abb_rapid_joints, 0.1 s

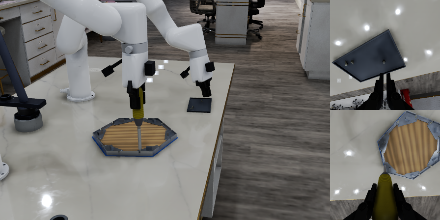R joints 30 1 -4 121 0 57 -151, 478 -124 197, 1 0 -100, 6 100 0, 34. L joints -8 25 4 119 15 22 138, 626 360 57, 25 -11 -96, 40 92 0, 6. Camera 814 -1153 620, -22 89 -39, 97 23 -2
T_ROB_R: MoveAbsJ [30.2,0.9,-4.0,121.3,0.1,57.3,-150.6], vmax, fine, tool0;
T_ROB_R: g_MoveTo 34.0;
T_ROB_L: MoveAbsJ [-8.5,25.0,4.5,119.2,15.2,22.5,138.4], vmax, fine, tool0;
T_ROB_L: g_MoveTo 6.0;

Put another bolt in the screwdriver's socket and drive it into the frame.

T_ROB_R: MoveAbsJ [30.2,0.8,-4.0,121.2,0.1,57.5,-150.5], vmax, fine, tool0;
T_ROB_R: g_MoveTo 0.3;
T_ROB_L: MoveAbsJ [-8.5,25.0,4.5,119.3,15.2,22.4,138.3], vmax, fine, tool0;
T_ROB_L: g_MoveTo 8.0;
